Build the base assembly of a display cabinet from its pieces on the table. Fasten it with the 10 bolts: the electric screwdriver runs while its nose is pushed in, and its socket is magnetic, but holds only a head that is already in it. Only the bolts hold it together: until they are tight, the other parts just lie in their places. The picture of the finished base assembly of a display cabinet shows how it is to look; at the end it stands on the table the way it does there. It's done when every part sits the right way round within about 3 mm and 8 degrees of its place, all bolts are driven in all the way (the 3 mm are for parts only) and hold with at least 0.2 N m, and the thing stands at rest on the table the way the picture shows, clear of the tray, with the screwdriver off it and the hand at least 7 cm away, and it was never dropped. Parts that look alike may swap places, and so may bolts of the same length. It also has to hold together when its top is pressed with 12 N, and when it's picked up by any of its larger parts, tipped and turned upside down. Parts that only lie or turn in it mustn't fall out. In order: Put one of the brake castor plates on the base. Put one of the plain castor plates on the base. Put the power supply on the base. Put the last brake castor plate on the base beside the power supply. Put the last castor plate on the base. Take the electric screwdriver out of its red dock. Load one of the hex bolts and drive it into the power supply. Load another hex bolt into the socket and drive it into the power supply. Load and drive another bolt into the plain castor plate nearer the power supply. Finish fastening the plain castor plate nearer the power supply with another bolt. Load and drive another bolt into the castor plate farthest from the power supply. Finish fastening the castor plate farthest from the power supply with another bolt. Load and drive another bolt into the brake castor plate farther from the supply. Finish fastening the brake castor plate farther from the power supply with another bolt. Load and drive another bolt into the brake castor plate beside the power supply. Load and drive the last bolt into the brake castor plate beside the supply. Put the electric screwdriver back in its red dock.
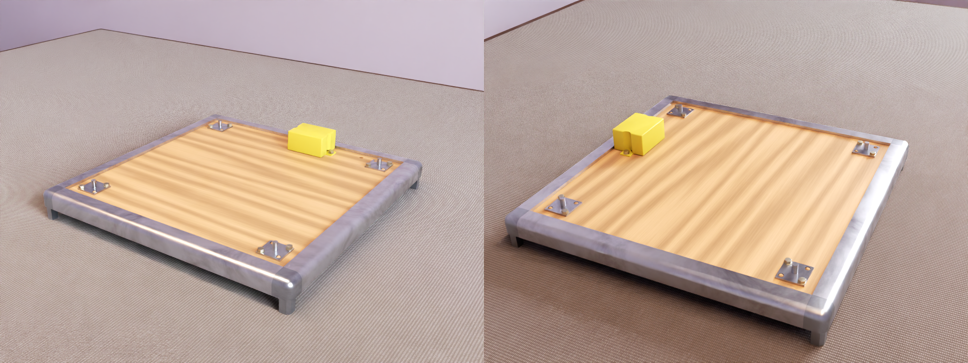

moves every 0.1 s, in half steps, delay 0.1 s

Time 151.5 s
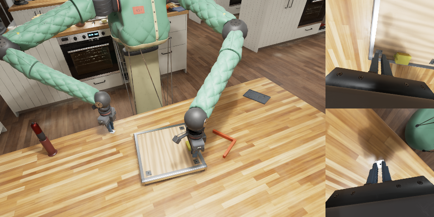C539 R412708451500600501526500596012e309585475 L524690389501600500481501598009e581589495

R501510504
R501502504499500499488
hold
R500496503
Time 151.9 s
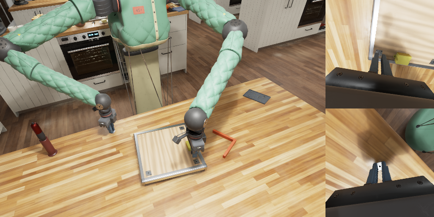C539 R412710452500600500526500597004e309586475 L524690389501600500481501598009e581589495

hold
hold
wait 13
R501492501 L501494504
R501474501 L503482506
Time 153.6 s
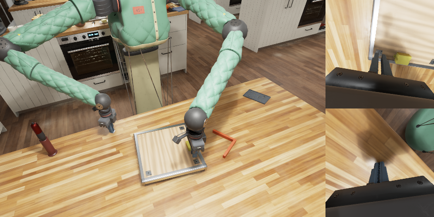C539 R412710452500600500526500596004e309586475 L524690389501600500481501598009e581589495

R503450503 L510472513
R513428499500504500500 L532468536500498500500
R530420494501510501500 L555472561
R558432486501528501500e532496464 L569482575499496501500e573490544
